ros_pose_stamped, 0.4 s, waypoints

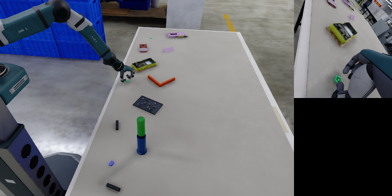R 511 -457 771, -4 -4 -100, 75 -66 0, 14, tips 17 26 106, 17 67 108, 6 43 74. Base. Camera -523 -731 1551, 74 11 -66, 14 -99 0
pose: {position: {x: 0.5112, y: -0.4571, z: 0.7710}, orientation: {x: 0.912, y: 0.409, z: -0.029, w: 0.011}}
gripper: {position: 0.0138}
thumb: {thumb_x: 0.0172, thumb_y: 0.0264, thumb_z: 0.1062}
index: {index_x: 0.0172, index_y: 0.0672, index_z: 0.1078}
middle: {middle_x: 0.0061, middle_y: 0.0432, middle_z: 0.0738}
base: {forward: 0.0000, left: 0.0000, turn_left: 0.000}

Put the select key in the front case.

pose: {position: {x: 0.5111, y: -0.4562, z: 0.7579}, orientation: {x: 0.913, y: 0.406, z: -0.033, w: 0.013}}
gripper: {position: 0.0139}
thumb: {thumb_x: 0.0177, thumb_y: 0.0266, thumb_z: 0.1066}
index: {index_x: 0.0167, index_y: 0.0677, index_z: 0.1078}
middle: {middle_x: 0.0061, middle_y: 0.0434, middle_z: 0.0748}
base: {forward: -0.0003, left: 0.0000, turn_left: 0.000}
